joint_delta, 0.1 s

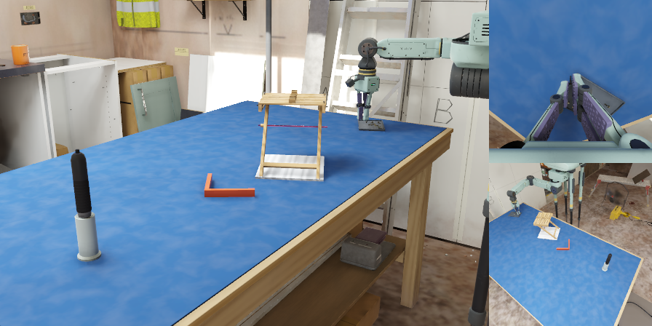R joints 84 96 -91 100 -85 88 -41, 655 -285 62, 0 0 -100, 84 -54 0, 6. Torso joints 621. Base. Camera -122 1554 529, 56 -77 -32, -81 -58 -1

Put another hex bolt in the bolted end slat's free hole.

R470521522526531515586494 B500500500
